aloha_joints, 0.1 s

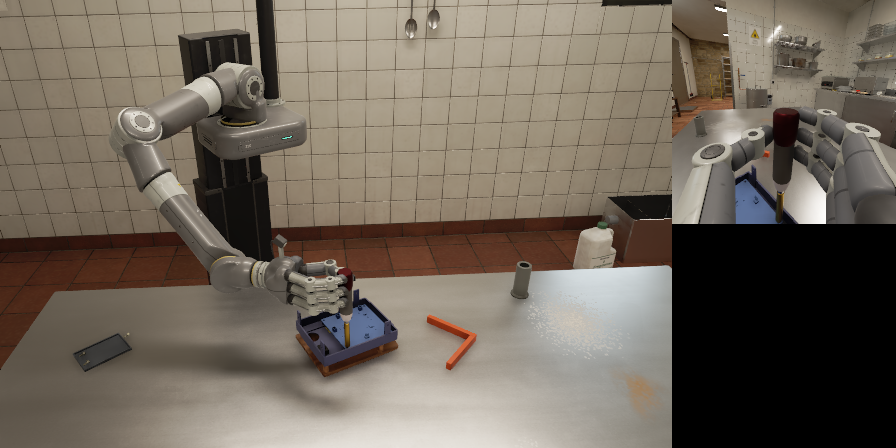R joints 67 90 45 93 57 58 -95, 717 -75 216, 78 63 7, 63 -78 0, 27, tips 0 -24 175, 30 27 178, 0 26 178, -30 23 177. Torso joints 879. Base. Camera 1544 -600 883, -75 47 -47, 53 84 -2
[1.164, 1.576, 0.790, 1.627, 0.992, 1.007, -1.664, 0.18, 0.000, -0.024, 0.175, 0.030, 0.027, 0.178, 0.000, 0.026, 0.178, -0.030, 0.023, 0.177, 0.879, 0.000, 0.000, 0.000]

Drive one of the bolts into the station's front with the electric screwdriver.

[1.162, 1.579, 0.786, 1.622, 0.989, 1.005, -1.664, 0.08, 0.000, 0.003, 0.162, 0.030, 0.012, 0.173, 0.000, 0.009, 0.173, -0.030, 0.008, 0.171, 0.879, 0.000, 0.000, 0.000]
